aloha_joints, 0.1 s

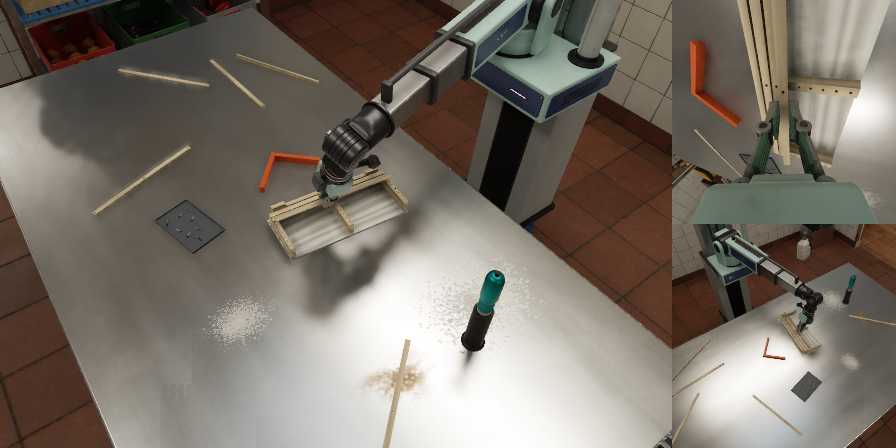R joints -13 85 106 118 -19 -93 21, 704 80 67, -3 -36 -93, 12 93 -36, 11. Torso joints 605. Base. Camera 1202 821 987, -38 -54 -75, -82 58 0
[-0.235, 1.489, 0.106, 0.118, -0.340, -1.617, 0.365, 0.11, 0.605, 0.000, 0.000, 0.000]

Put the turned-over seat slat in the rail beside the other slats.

[-0.235, 1.486, 0.106, 0.118, -0.339, -1.614, 0.365, 0.07, 0.605, 0.000, 0.000, 0.000]
